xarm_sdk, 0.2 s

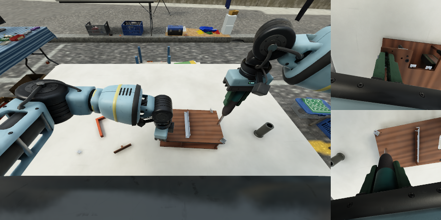R 446 -243 290, -1 -1 -100, 0 100 -1, 32. L 403 10 95, -1 0 -100, 99 -16 -1, 6. Base. Camera 156 0 609, 62 0 -78, 0 -100 0
right.set_servo_cartesian([445.8, -243.3, 289.6, -179.6, -0.4, 179.9])
right.set_gripper_position(250)
left.set_servo_cartesian([402.6, 10.2, 94.8, -179.5, 0.1, 80.9])
left.set_gripper_position(47)
base.move(0.0, 0.0, 0.0)

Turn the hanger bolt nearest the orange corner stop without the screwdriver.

right.set_servo_cartesian([445.5, -243.0, 290.7, -179.7, -0.3, 180.0])
right.set_gripper_position(0)
left.set_servo_cartesian([403.6, 10.2, 95.8, -179.5, 0.1, 73.9])
left.set_gripper_position(0)
